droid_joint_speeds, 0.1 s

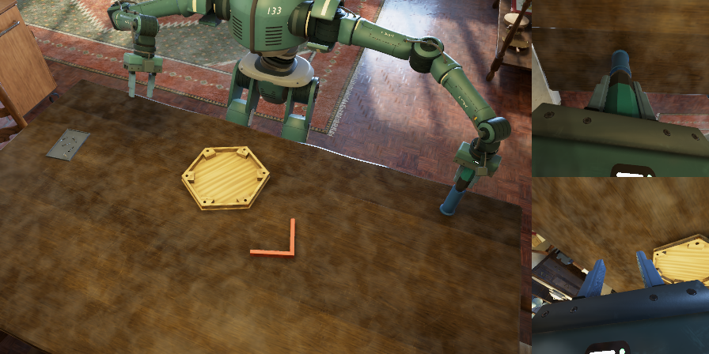R joints 52 67 -40 133 63 -93 -6, 429 -276 264, 50 0 -87, -75 50 -43, 50. L joints 97 84 -114 42 -76 79 -55, 298 755 152, 0 0 -100, -19 -98 0, 34. Torso joints 399. Base. Camera 1258 502 1111, -59 -24 -77, -38 92 0

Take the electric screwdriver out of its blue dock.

[-0.10, 0.01, -0.08, -0.27, -0.02, 0.14, -0.33, 0.83, 0.19, 0.06, 0.12, 0.07, -0.24, 0.19, 0.05, 1.00, 0.000, 0.000, 0.000, 0.00]
